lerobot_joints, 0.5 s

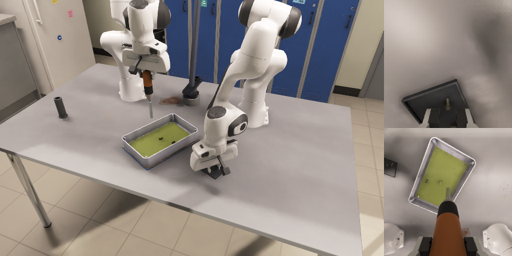R joints 20 -14 22 130 6 63 39, 407 -32 350, 0 0 -100, 0 -100 0, 36. L joints -21 25 23 143 -35 17 79, 505 301 31, -1 0 -100, 72 -70 0, 19. Camera 1345 541 880, -75 -30 -59, -37 93 -1
{"right_j1.pos": 19.9, "right_j2.pos": -14.0, "right_j3.pos": 22.1, "right_j4.pos": 130.3, "right_j5.pos": 6.0, "right_j6.pos": 62.8, "right_j7.pos": 38.6, "right_grip.pos": 46, "left_j1.pos": -21.3, "left_j2.pos": 25.3, "left_j3.pos": 22.6, "left_j4.pos": 142.8, "left_j5.pos": -34.8, "left_j6.pos": 16.7, "left_j7.pos": 78.8, "left_grip.pos": 23}

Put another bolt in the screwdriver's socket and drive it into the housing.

{"right_j1.pos": 19.9, "right_j2.pos": -14.1, "right_j3.pos": 22.1, "right_j4.pos": 130.2, "right_j5.pos": 6.0, "right_j6.pos": 63.0, "right_j7.pos": 38.6, "right_grip.pos": 0, "left_j1.pos": -20.4, "left_j2.pos": 27.5, "left_j3.pos": 21.0, "left_j4.pos": 141.8, "left_j5.pos": -37.6, "left_j6.pos": 15.7, "left_j7.pos": 80.8, "left_grip.pos": 17}
